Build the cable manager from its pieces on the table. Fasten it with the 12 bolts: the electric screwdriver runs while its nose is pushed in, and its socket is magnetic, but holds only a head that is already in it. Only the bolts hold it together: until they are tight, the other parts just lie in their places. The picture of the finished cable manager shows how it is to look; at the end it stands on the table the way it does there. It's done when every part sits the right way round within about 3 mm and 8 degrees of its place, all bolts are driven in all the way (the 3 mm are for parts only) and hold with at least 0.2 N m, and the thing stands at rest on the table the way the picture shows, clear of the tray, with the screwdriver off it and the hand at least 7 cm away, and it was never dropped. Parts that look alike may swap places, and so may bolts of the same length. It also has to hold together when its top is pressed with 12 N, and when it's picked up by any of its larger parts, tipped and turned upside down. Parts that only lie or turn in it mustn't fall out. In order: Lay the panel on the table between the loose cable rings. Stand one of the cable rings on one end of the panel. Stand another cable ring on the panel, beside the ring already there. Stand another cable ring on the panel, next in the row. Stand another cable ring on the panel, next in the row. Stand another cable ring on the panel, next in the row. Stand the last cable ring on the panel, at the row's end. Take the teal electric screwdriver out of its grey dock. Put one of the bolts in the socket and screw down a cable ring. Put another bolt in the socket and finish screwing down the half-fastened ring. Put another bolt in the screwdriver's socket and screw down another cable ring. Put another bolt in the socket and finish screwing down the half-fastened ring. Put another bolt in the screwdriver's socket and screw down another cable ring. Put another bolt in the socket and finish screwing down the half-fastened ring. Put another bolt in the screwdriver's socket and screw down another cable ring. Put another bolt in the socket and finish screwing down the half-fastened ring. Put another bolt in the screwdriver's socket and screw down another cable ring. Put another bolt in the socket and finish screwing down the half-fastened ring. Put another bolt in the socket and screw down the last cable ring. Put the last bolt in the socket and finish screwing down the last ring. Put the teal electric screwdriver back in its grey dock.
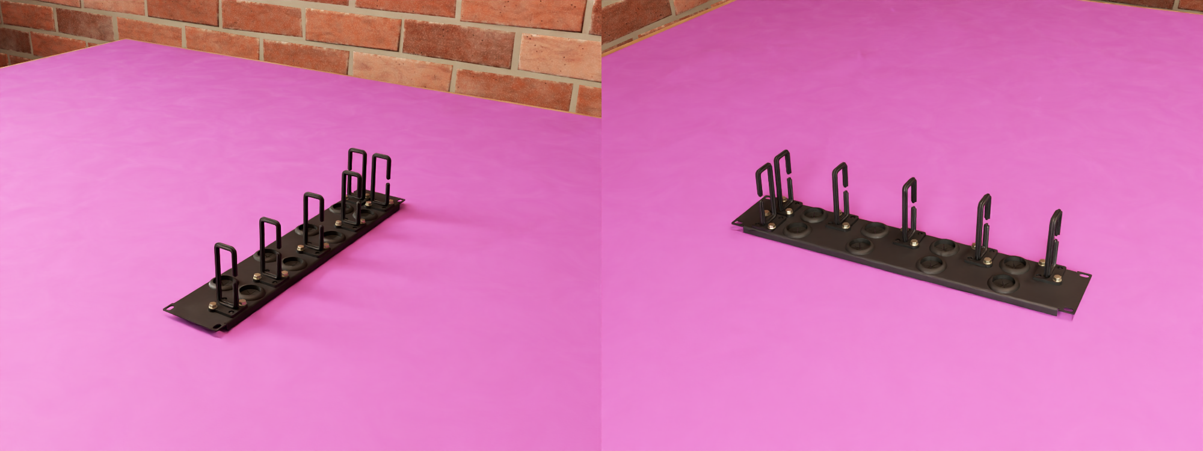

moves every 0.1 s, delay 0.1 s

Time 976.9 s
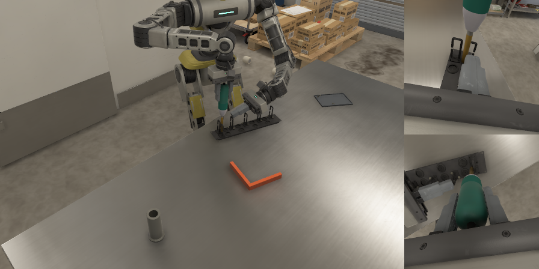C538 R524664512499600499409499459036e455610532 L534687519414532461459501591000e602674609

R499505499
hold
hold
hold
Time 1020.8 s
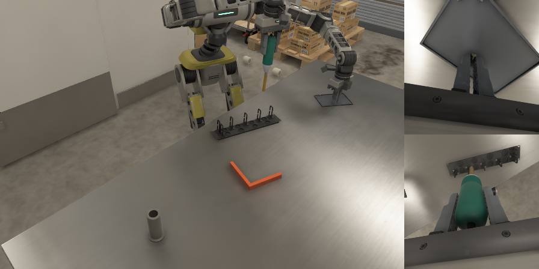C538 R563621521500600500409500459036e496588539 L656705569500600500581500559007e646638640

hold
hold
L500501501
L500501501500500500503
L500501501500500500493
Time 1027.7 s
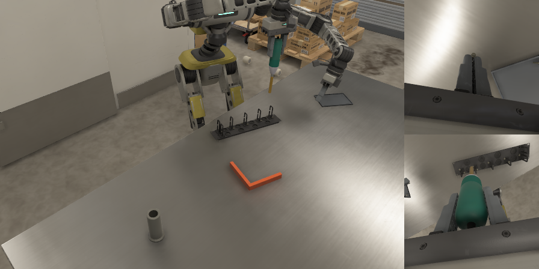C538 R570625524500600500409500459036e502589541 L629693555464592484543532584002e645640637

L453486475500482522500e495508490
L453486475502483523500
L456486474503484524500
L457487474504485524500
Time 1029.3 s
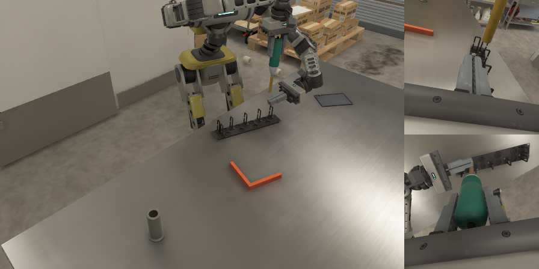C538 R570625524500600500409500459036e502589540 L570674521412523458457500590002e626661616

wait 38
R500501499
R500504498
R501507496
R501508496
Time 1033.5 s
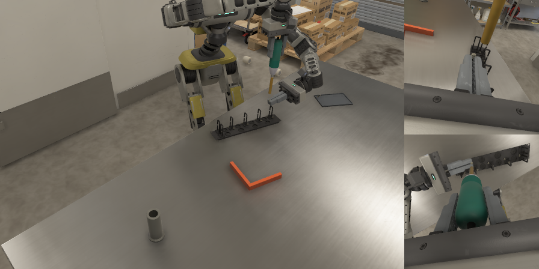C538 R570626523500600500409500459036e502590540 L570674521412523458457500590002e626661616

R501508497
R501508497
R500505498
R500503500
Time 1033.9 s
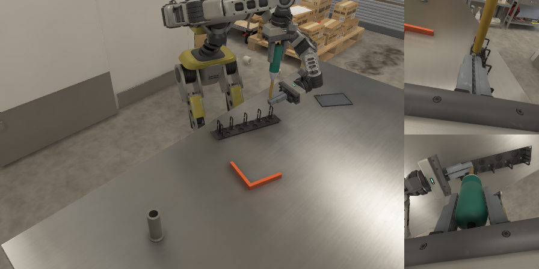C538 R570630522500600500409500459036e502592539 L570674521412523458457500590002e626661616

R500502500
R500502500
R500502500
R500504500
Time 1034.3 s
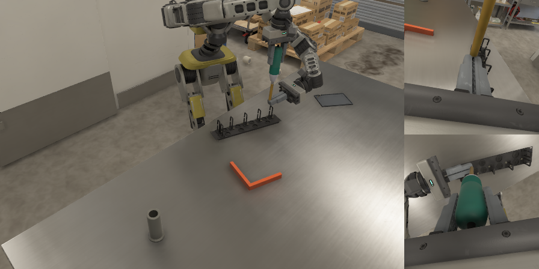C538 R570632522500600500409500459036e502593539 L570674521412524458457500590002e626661616

R500505500
R500505500
R500504500 L499497500499500503500
L499497500497500505500
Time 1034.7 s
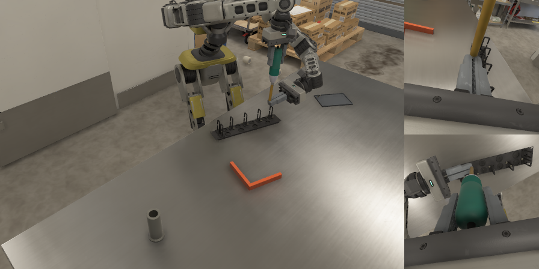C538 R570633522500600500409500459036e502593539 L570675522413524458457500590002e626661616

L499496499495500509500
L499497500494500513500
L499497500493500514500
L499497500494500512500
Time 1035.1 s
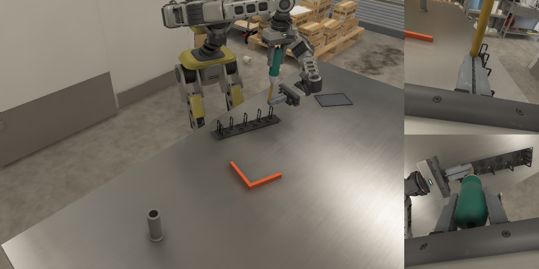C538 R570633521500600499409500459036e502593539 L569674521410511457457500590002e623665617

L499497500496500508500
hold
R500501500
R500499500
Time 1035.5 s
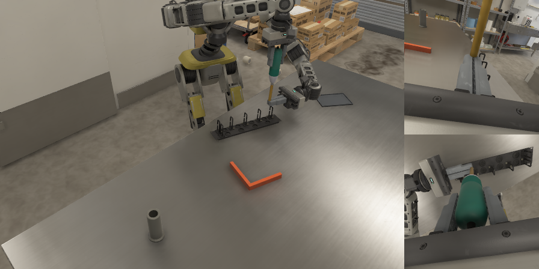C538 R570633522500600500409500459036e502593539 L569674521410499457457500590002e619669617

R500499500
R500499500
hold
R500500500
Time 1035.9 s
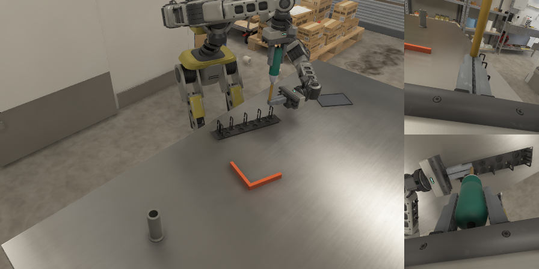C538 R570632521500600500409500459036e502593539 L569674521410498457457500590002e619669617

hold
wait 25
L500500500500500500514
hold
hold
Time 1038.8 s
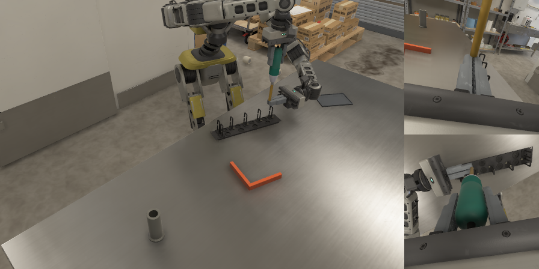C538 R570632521500600500409500459036e502593539 L569674521410498457457500590006e619669617

hold
L500500500500500500506
R500496501
R499493501
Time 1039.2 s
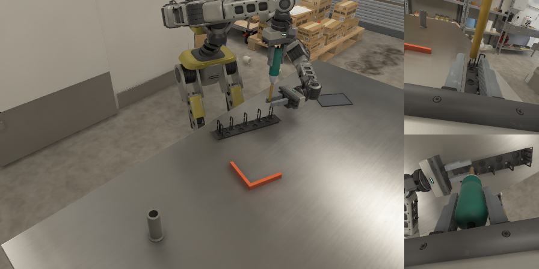C538 R570633521500600500409500459036e502593539 L569674521410498457457500590022e619669617

R495486500 L503500502
R490481499 L506500505500500500497
R479482496 L501502505501500497507
R466488494 L491504504502501494493
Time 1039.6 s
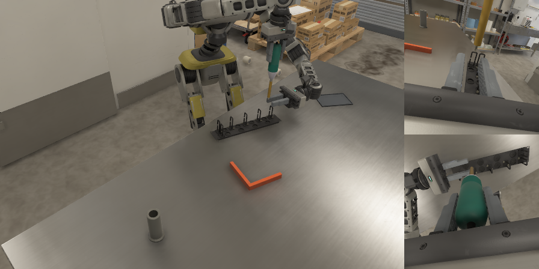C538 R568628521500600500409500459036e500591539 L571674522410498456456500590019e619669618

R457496493 L474506502504501491500
R454503493 L459508500506501489493
R453510493 L451508497506501487500
R452514492 L449508495506501487495
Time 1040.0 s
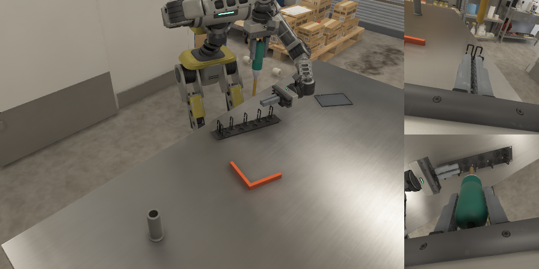C538 R551626518500600499409500459036e483591534 L560676523410512458458500591005e621667617

R453519493 L451509495506501488500
R456523494 L455511496505501490500
R459528493e458515503 L466514495503500493500e490493481
R462531493 L478517495
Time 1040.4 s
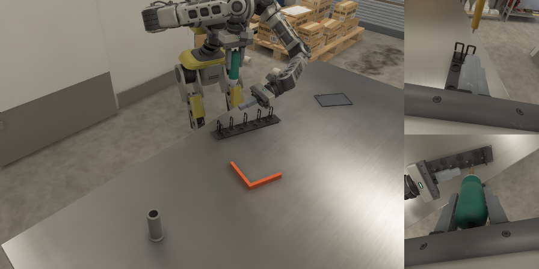C538 R530635515500600499409500459036e462597533 L539681521413531461459500591000e617663607

R471532495 L489517497
R483531497 L495515499
R492530500 L499511499
R498528501 L501508499
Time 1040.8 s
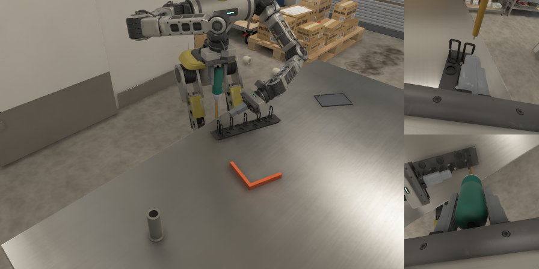C538 R518649513500600499409500459036e449604534 L532687519414534461459500591000e613664604

R500521501
R500514501
R500507501
hold
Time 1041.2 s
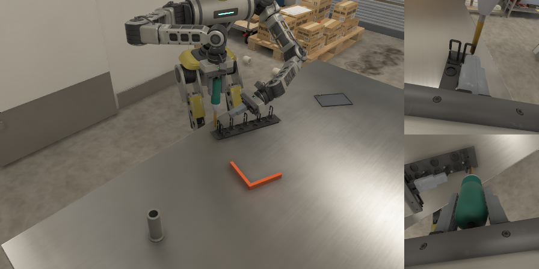C538 R517659514500600499409500459036e448608534 L532688519414533461459500591000e612665604

hold
hold
hold
hold
R500499499
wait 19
R501500500
R502501500
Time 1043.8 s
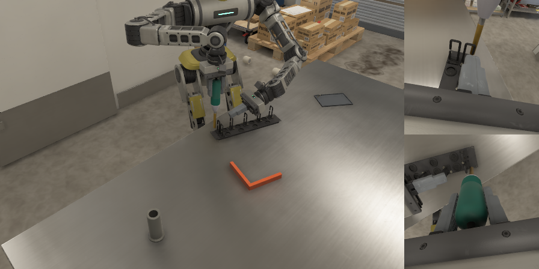C538 R517660514500600500409500459036e448609534 L532688519414532461459500591000e612665604

R503502500
R503502500
hold
R501501499
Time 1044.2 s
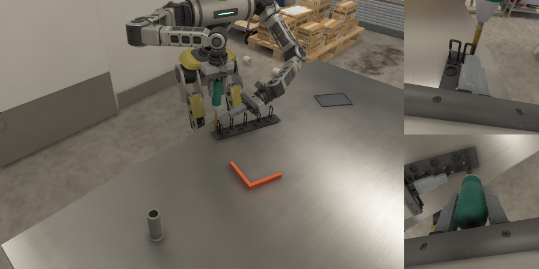C538 R518661514500600500409500459036e449609534 L532688519414532461459500591000e612665604

R501501500
R500501500
R500501500
R500502500
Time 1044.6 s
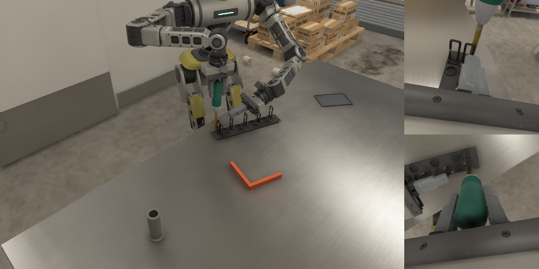C538 R518661514500600500409500459036e449609534 L532688519414532461459500591000e612665604

R501502500
R501502500
hold
R500500499501500499500
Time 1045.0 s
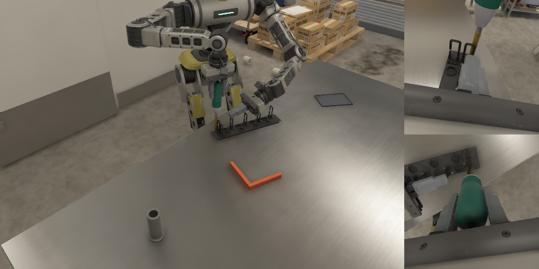C538 R518663514500600499409500459036e449610534 L532688519414532461459500591000e612665604

hold
hold
hold
hold
hold
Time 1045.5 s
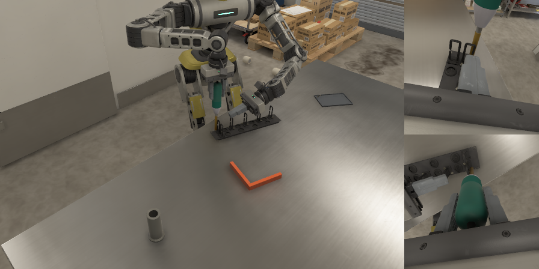C538 R518663514500600500409500459036e449610534 L532688519414532461459500591000e612665604

hold
R501501500
R501503500
R500504500
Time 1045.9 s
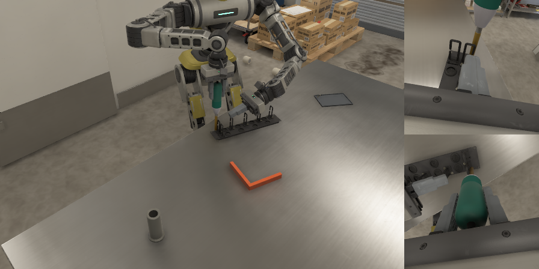C538 R518663514500600500409500459036e449610534 L532688519414532461459500591000e612665604

R500505500
R501506500
R501507500
hold
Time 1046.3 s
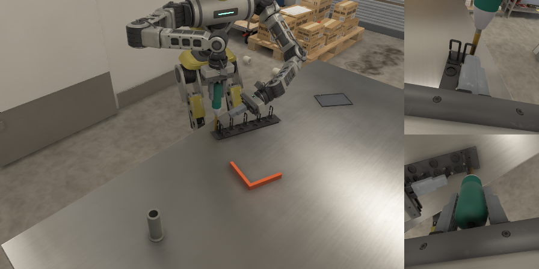C538 R518664514500600500409500459036e449610533 L532688519414532461459500591000e612665604

R501506500
hold
hold
hold
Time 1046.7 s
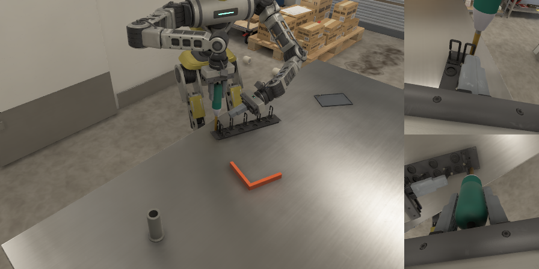C538 R518664514500600500409499459036e449611533 L532688519414532461459500591000e612665604

hold
R500505500
hold
hold
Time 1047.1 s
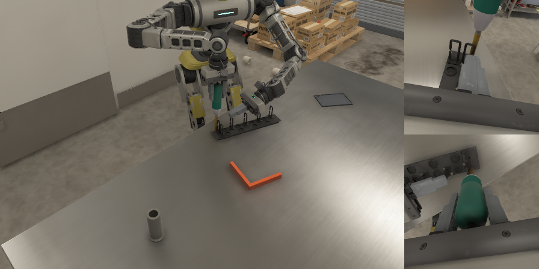C538 R518664514500600500409499459036e449611533 L532688519414532461459500591000e612665604

hold
hold
hold
hold
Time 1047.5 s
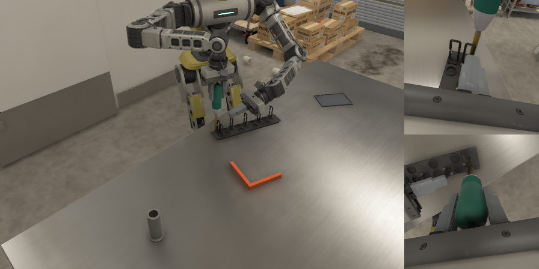C538 R518664514500600500409500459036e449611533 L532688519414532461459500591000e612665604

hold
hold
hold
hold
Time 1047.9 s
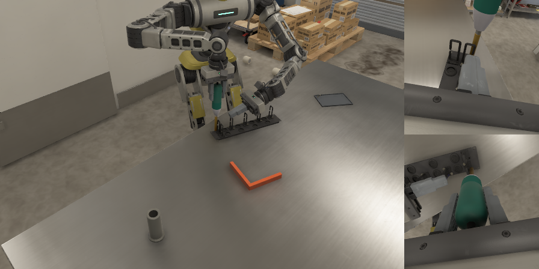C538 R518664514500600500409500459036e449611533 L532688519414532461459500591000e612665604

hold
hold
hold
hold
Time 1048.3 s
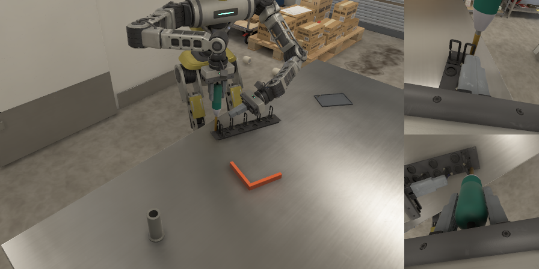C538 R518664514500600500409500459036e449611533 L532688519414532461459500591000e612665604

hold
hold
hold
R501505500
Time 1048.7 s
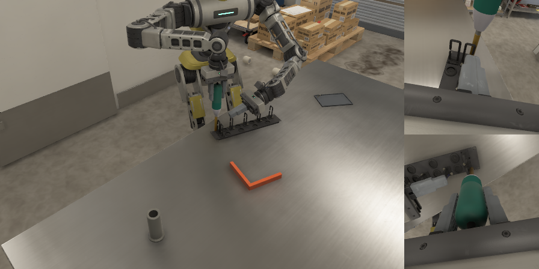C538 R518664514500600500409500459036e449611533 L532688519414532461459500591000e612665604

hold
hold
hold
hold
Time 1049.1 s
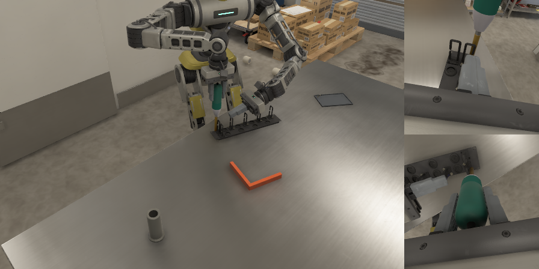C538 R518665514500600500409500459036e449611533 L532688519414532461459500591000e612665604

hold
hold
hold
R500504500
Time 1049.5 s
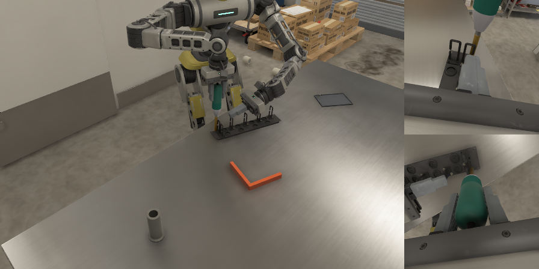C538 R518665514500600500409500459036e449611533 L532688519414532461459500591000e612665604

hold
hold
R500505500
hold
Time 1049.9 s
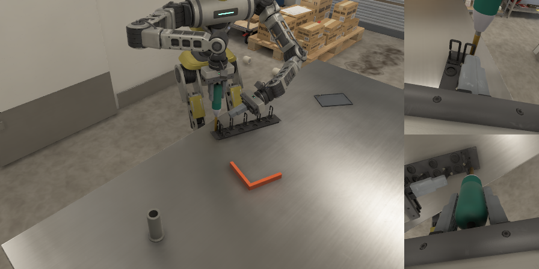C538 R518665514500600500409500459036e449611533 L532688519414532461459500591000e612665604

hold
hold
hold
hold
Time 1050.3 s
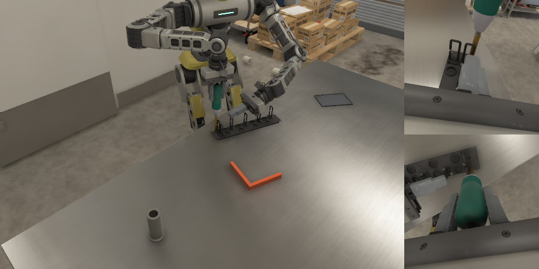C538 R518665514500600499409500459036e449611533 L532688519414532461459500591000e612665604

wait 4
R500504500
R500502500
R500499500
R501498500
R501499500
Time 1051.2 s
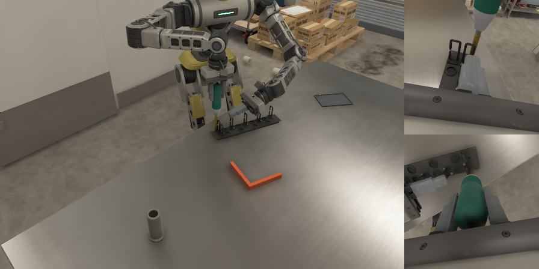C538 R518664514500600499409500459036e448611534 L532688519414532461459500591000e612665604

R501498500
hold
hold
hold
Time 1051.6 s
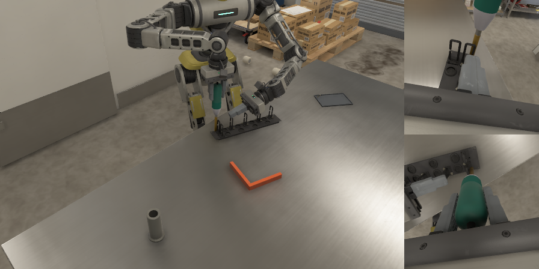C538 R518664514500600500409500459036e449611534 L532688519414532461459500591000e612665604

hold
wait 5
R500496500
R500493500
R500489499 L503507500
